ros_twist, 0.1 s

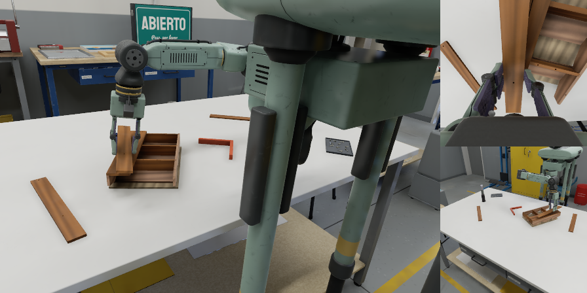R 605 197 108, 6 12 -99, -29 -95 -13, 38. Base. Camera -175 423 460, 75 -53 -40, -55 -83 5

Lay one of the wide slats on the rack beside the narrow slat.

twist: {linear: {x: 0.025, y: -0.163, z: -0.033}, angular: {x: 0.11, y: -0.03, z: -0.59}}
gripper: {position: 0.025}
cmd_vel: {linear: {x: 0.000, y: 0.000}, angular: {z: 0.00}}
